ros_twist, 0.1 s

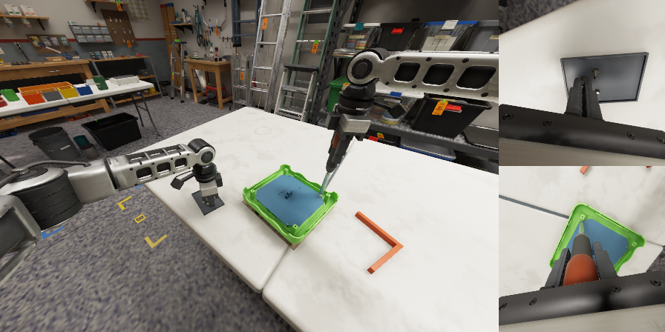R 480 -283 213, 0 0 -100, -97 25 0, 35. L 515 82 15, 0 0 -100, 97 23 0, 3. Base. Head -6 38. Camera 126 -9 470, 78 -8 -62, -10 -99 0

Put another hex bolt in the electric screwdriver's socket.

right_twist: {linear: {x: 0.000, y: 0.000, z: 0.000}, angular: {x: 0.00, y: 0.00, z: 0.00}}
right_gripper: {position: 0.000}
left_twist: {linear: {x: 0.000, y: 0.000, z: 0.000}, angular: {x: 0.00, y: 0.00, z: 0.00}}
left_gripper: {position: 0.004}
cmd_vel: {linear: {x: 0.000, y: 0.000}, angular: {z: 0.00}}
head: {pan: 0.00, tilt: 0.00}
